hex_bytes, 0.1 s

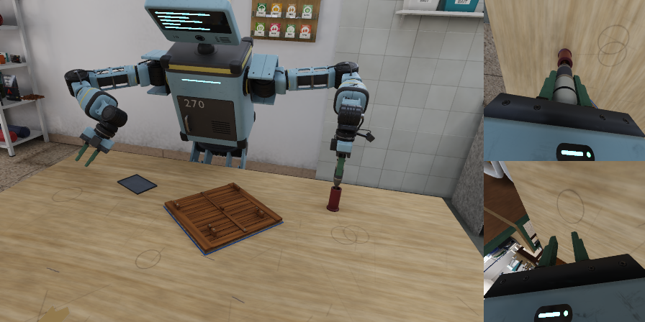R -583 511 1078, -55 77 -33, 80 59 4, 28. L 378 481 1024, 0 100 0, -28 0 -96, 31. Base. Camera 646, 2 41 91, 100 -4 0

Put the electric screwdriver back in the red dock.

800800800800800800BF3803801819800800800FFF800800800
